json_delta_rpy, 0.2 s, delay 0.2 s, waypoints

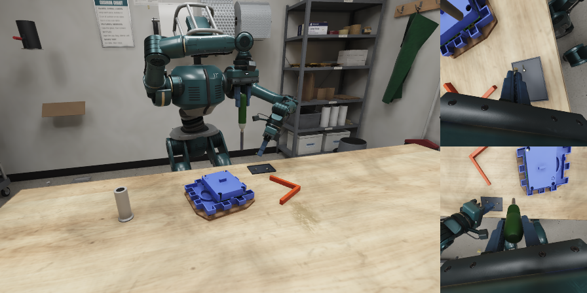R 459 8 323, 0 0 -100, 2 -100 0, 30. L 439 114 90, 1 -48 -88, -74 59 -33, 3. Base. Camera 1174 -435 466, -84 41 -35, 44 90 -2

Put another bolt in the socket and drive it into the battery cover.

{"right": {"position": {"x": 0.0, "y": -0.1, "z": 0.6}, "grip": 0.00}, "left": {"position": {"x": 6.9, "y": -31.3, "z": 10.0}, "rotation": {"roll": -19.5, "pitch": 19.5, "yaw": 18.8}, "grip": 0.00}, "base": {"forward": 0.1, "left": 0.1, "turn_left": 0.0}}
